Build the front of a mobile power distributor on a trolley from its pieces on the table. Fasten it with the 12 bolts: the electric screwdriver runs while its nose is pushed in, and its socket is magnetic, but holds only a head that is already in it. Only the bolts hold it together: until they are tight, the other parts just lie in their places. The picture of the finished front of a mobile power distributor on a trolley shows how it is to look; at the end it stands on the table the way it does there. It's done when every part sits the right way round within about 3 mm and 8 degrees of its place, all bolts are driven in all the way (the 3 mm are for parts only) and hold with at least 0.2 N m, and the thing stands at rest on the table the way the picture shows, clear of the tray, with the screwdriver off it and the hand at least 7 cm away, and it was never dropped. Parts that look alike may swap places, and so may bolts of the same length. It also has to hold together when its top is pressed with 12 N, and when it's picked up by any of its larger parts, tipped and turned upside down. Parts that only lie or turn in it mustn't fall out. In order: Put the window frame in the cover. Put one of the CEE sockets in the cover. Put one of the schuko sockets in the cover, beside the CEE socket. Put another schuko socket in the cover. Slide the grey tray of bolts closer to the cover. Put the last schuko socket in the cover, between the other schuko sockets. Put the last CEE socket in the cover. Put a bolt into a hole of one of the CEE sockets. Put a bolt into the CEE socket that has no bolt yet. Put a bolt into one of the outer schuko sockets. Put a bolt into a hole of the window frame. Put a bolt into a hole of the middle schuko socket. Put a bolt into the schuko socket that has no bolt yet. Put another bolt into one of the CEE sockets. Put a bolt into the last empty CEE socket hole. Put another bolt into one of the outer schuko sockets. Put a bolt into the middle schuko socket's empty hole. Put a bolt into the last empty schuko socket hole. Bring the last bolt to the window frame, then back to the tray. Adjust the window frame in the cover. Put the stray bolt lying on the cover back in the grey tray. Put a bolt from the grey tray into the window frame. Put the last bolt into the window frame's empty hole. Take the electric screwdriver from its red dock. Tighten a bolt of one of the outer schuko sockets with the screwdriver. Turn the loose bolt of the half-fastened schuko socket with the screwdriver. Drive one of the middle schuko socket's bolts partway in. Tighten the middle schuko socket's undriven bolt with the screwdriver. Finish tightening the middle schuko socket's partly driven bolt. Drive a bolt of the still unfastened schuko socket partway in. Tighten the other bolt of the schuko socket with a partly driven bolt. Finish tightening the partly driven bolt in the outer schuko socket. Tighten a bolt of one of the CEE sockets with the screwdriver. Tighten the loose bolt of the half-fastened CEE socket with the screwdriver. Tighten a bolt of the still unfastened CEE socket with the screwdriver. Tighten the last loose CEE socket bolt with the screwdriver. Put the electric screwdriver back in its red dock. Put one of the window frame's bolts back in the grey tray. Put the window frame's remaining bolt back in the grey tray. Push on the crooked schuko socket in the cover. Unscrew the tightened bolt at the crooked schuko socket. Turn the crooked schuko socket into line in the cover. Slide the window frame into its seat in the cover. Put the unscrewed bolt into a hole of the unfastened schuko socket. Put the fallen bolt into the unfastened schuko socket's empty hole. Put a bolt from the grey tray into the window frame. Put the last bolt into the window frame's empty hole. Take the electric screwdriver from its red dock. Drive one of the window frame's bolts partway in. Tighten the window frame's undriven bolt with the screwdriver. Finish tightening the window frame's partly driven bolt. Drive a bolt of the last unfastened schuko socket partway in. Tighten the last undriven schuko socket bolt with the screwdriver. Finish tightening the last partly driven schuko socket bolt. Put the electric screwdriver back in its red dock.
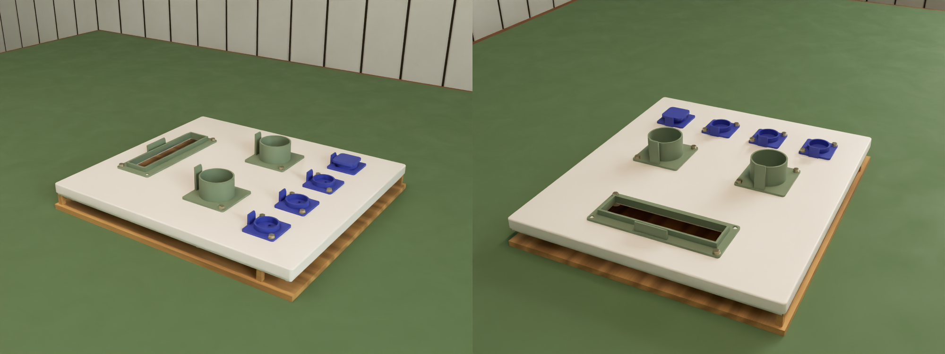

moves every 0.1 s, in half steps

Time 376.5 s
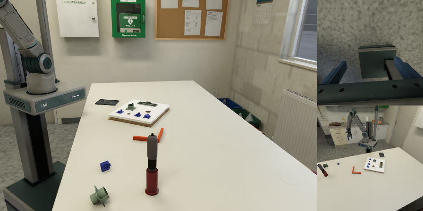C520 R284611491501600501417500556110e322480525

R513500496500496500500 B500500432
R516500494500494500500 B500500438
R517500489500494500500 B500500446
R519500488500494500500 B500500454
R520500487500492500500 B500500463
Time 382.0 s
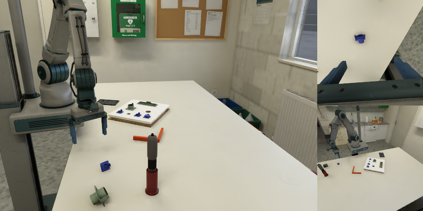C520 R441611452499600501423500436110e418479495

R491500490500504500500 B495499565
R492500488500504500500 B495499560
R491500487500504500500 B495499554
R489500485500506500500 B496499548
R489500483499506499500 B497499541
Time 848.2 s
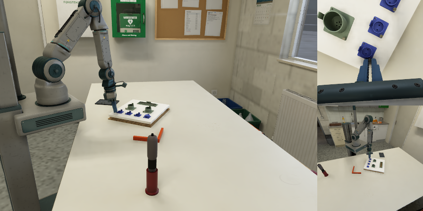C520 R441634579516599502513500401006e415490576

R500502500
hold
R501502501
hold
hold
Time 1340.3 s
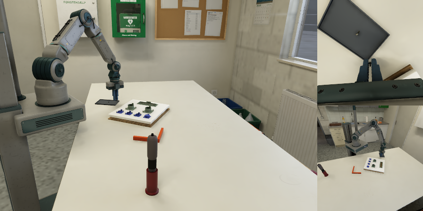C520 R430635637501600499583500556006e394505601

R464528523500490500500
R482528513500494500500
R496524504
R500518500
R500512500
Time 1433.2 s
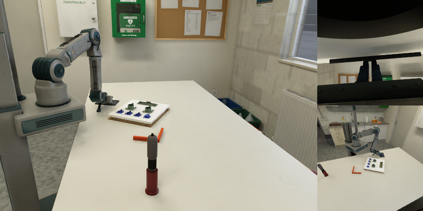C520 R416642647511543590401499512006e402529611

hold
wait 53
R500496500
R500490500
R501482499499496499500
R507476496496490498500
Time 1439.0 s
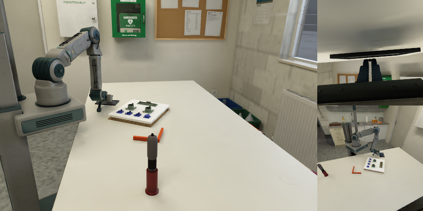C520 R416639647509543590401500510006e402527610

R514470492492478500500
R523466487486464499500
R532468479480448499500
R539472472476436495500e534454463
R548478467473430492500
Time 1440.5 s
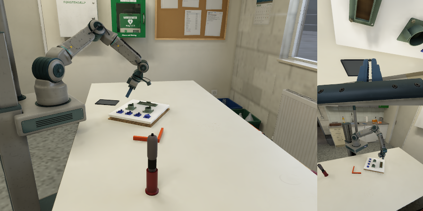C520 R454625623454589500502501400006e411519603

R566494466502430473500e491502505
R568494470507430472500
R566494474510430472500
R569494474512430475500
R567494476515430478500
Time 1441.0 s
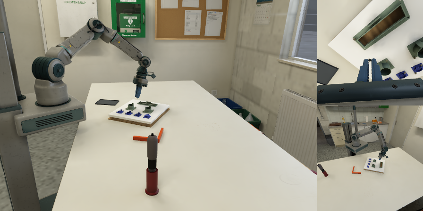C520 R471623616482597487561501421006e411517602

R567496479519430480500e516472477
R565498479522430482500
R563500480523430484500
R563504483525430488500
R561506484527430491500
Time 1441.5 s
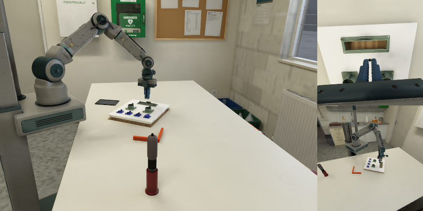C520 R487623612499600502596501473006e420510592

R560508483527430494500e573490432
R550514484524438497500
R540522487521448499500
R529528493516462499500
R521530494511476500500
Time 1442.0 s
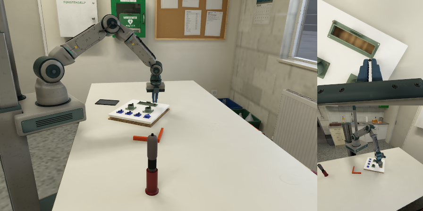C520 R498629608496598520598500519006e437511578

R510528499506488500500
R501522499
hold
R500502500
hold
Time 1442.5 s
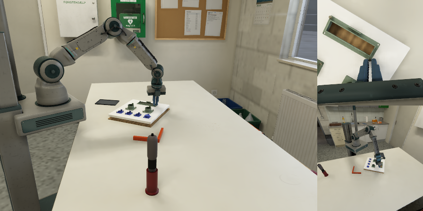C520 R499632608495598521598500522006e441515576

hold
hold
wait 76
R500504500
R500506500497500500500
R500508500
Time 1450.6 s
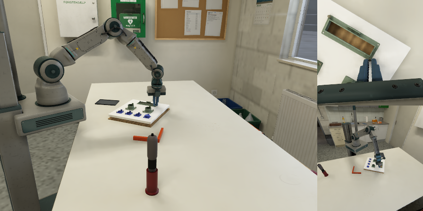C520 R499633608495598520598500522006e441515577

R497506500
R499506499
hold
R500504500
R500504500
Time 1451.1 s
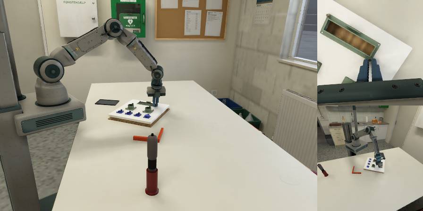C520 R499634608495598520598500522006e441516577

R500504500
hold
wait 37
R500502500
R500504500
R500504500
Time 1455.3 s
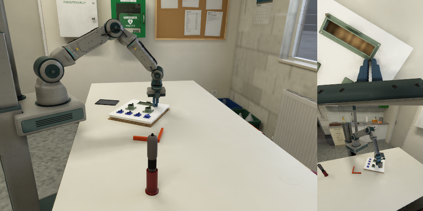C520 R499635608495598520598500522006e442517577

R500504503
hold
hold
hold
R501504501
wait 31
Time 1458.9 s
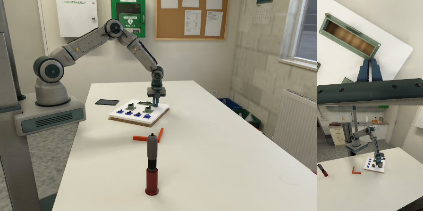C520 R499635608495598520598500522006e442517577

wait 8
R501504501499500499515
R501504501499500499506
hold
hold
hold
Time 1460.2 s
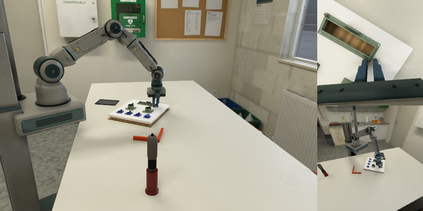C520 R499635608496598519598500522012e441517577

hold
hold
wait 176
R499500499
R499498499
R499494499
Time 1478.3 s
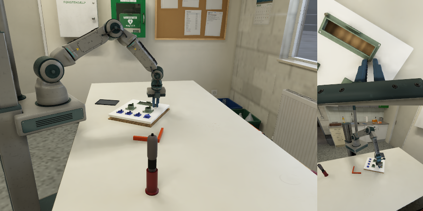C520 R499635608496598519598500522012e441517577

R500488500
R500480497
R503472492
R507466475500504500500
R512462454500506500540e494472481
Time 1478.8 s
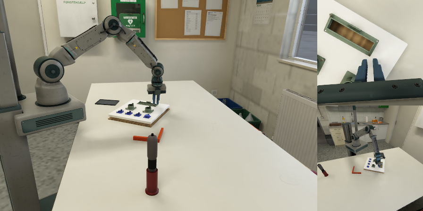C520 R500629605496598519598500520012e440513576

R516464428497508500540
R520468413497510500530
R521474402497512500500
R521476396497514500500
R521476393496514498500
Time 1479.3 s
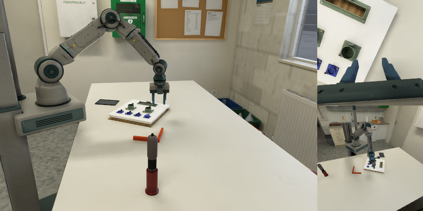C520 R505621581499598517599500510054e441505566

R521474390494512500500e507482461
R521474393496512501500
R518474396497512500500
R514476394497512500500
R513476393497512500500e506488462
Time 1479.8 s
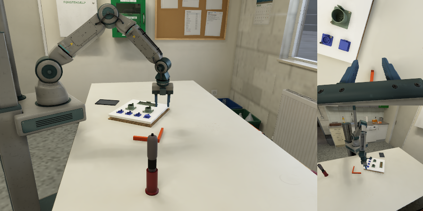C520 R510615553501599514600500499054e443500554

R510478393496512501500
R508476394496514501500
R507474393496514501500
R507474390497512500500
R507476393497512500500
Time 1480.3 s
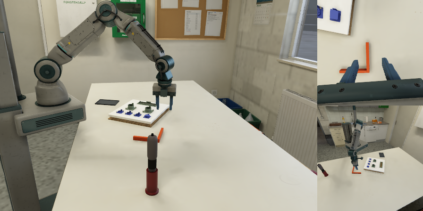C520 R512609528501599511599500489054e444498543

R504474393496512501500
R503474394494512500500e507500463
R500474394496512501500
R499476395496512501500
R496476395497512500500
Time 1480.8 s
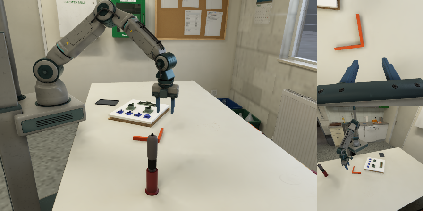C520 R512602497502600507597500477054e446498532

R494476396497512500500
R494474394496512501500e507510458
R493474392496512501500
R490474392496514501500
R486472390497514500500
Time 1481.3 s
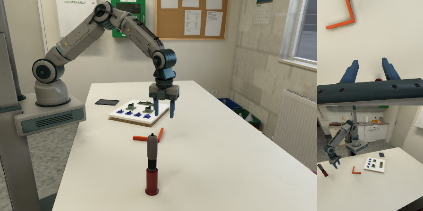C520 R510595470502600504594500466054e448500520

R483472390497512500500
R483474393496512501500e508518449
R483476396496512501500
R483476399496512501500
R480474396496512501500
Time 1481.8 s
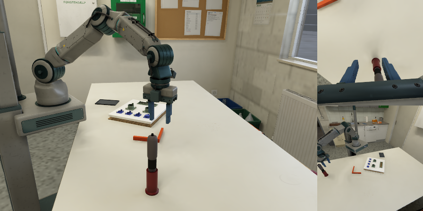C520 R506588442501600501590500456054e449504505

R480478396499512501500
R481482400499512501500
R482488413499512501500
R482492430497508500500
R488498454497506500500
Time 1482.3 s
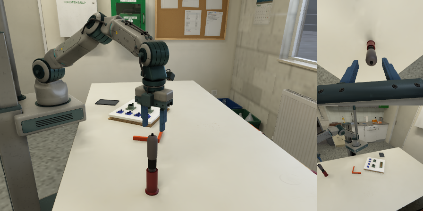C520 R501584420500600500585500448054e448512489

R493502474
R498504489
hold
R500500500
hold
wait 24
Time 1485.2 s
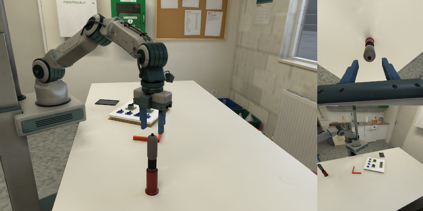C520 R500585417500600499585500447054e448513487

R500506503
R501516504
R500534503e510512505
R499550501
R499562501
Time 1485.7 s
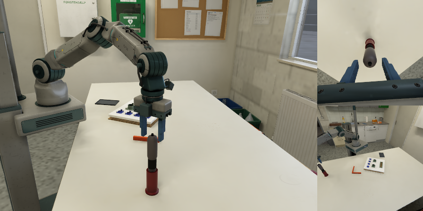C520 R500592418500600499585500447054e449515487

R500566500501500499500
R500566500
R499560501
R500546503
R500532503
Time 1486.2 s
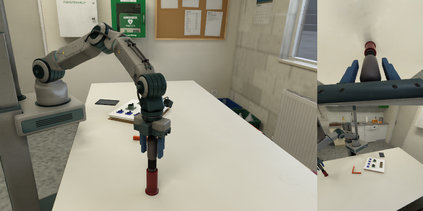C520 R500608418500600500585500447054e452521486

R500518500
R500508500
hold
R500504500
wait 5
R500504500500500500460
R500504500500500500460
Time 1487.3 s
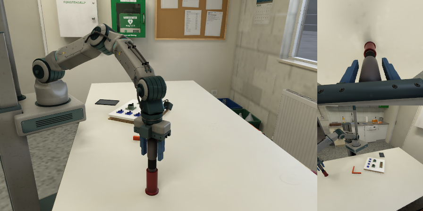C520 R500609418501600499585499447054e452522486

R500504500501500501460
R500504500500500500490
R500504500500500500490
R500504500500500500490
hold
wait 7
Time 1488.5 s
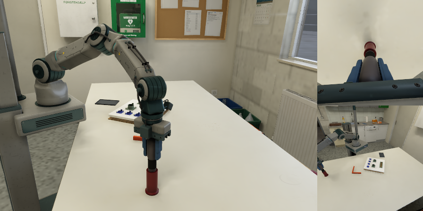C520 R500609418500600500585500447034e452522485

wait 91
R500502500e505504506
R500494500
R500482500
R500462500
R499442501
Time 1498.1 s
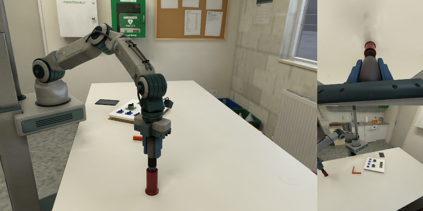C520 R500606418500600500585500447034e452521486

R499426501
R499420501
R500418503
R500424508500502500500
R502432526500504500500
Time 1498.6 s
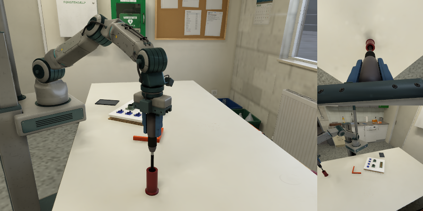C520 R500589419500600500585500447034e448513488

R504446545500506500500
R506460571500508500500e498460562
R506474589500510500500
R506482601500510500500
R506488604500510500500
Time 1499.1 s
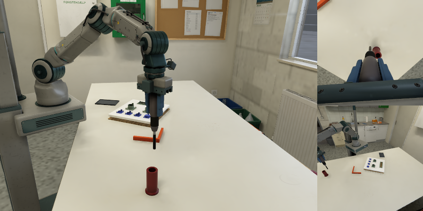C520 R501578435501600499581499441034e446502504

R501490605501512501500
R500494606501512501500
R497494606500512500500
R494496606500512500500e479470574
R496496605501512501500
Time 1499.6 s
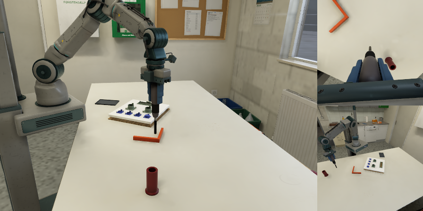C520 R502577465501600499574499432034e440492523

R496500605500512503500
R493502604499512501500
R491506609500512500500
R489504609500512500500
R487506607501512501500
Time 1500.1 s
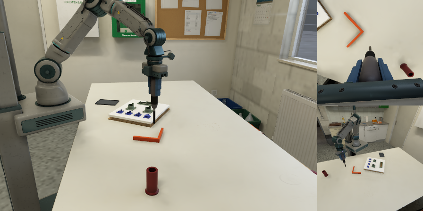C520 R500578492500600499566499424034e433486539

R487504604501512501500e467488555
R487506604500512500500
R483506605500512500500
R480508605500512500500
R476508604501512501500
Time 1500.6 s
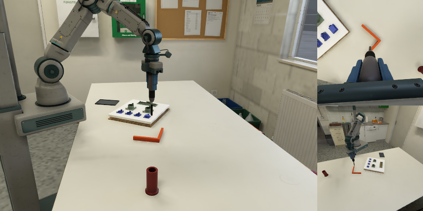C520 R496580520500600499557499418034e423483552

R476510604501512501500e463496545
R473512601500512500500
R473516601500514500500
R471516598500514500500
R469516594501512501500e467502541
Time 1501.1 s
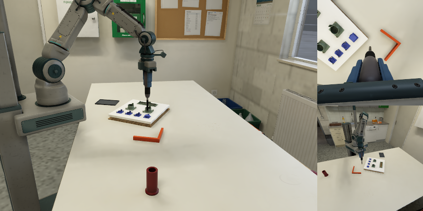C520 R490583543499600499548499412034e414482563

R468518595501512501500
R468522592500512500500
R470524585500512500500
R472520572500510500500
R478516553500506500500
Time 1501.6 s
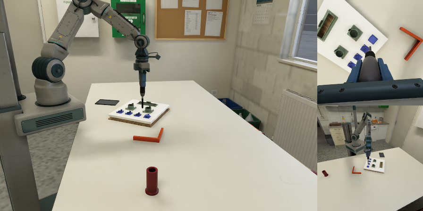C520 R481590568499600499537499407034e407484573

R485510533
R494504514503502500500
hold
R499498499500500500500
R499496499
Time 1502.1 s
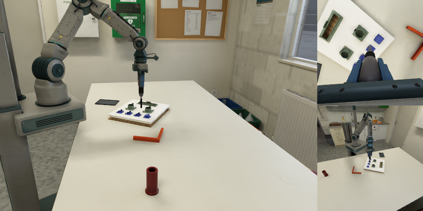C520 R480592573499600500535500406034e405485574

hold
hold
hold
hold
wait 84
R499502501
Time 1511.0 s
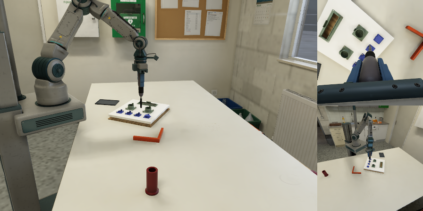C520 R480591573499600499536500407034e405484574

R497514503e502508511
R496524501
R497532500
R499530499
R499520501
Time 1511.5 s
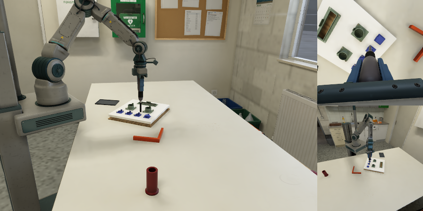C520 R479598573499600499536500407034e407487577

R499510501
hold
hold
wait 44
R500500500
R500504500
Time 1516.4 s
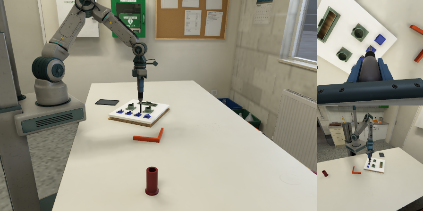C520 R479599573499600499536500407034e408488577

R500504500
R500504500
R500502500500482500500
R500500500500460500500
R499500499500446500500
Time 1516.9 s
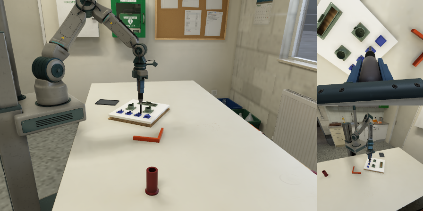C520 R479601573499600499548500412034e409487576

R499500499500442500500e505492482
R497500500500442500500
R497500500500442500500
R499500499500442500500
R500500500500442500500
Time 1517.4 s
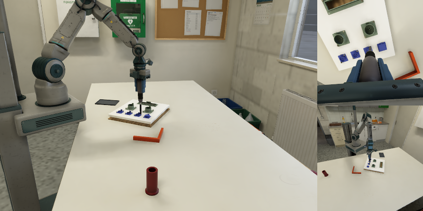C520 R478601573501600499585499448034e411485571

R500500500499442501500
R500498500499442501500
R500498500500444500500e508496488
R500498500500446500500
R503498500500462500500
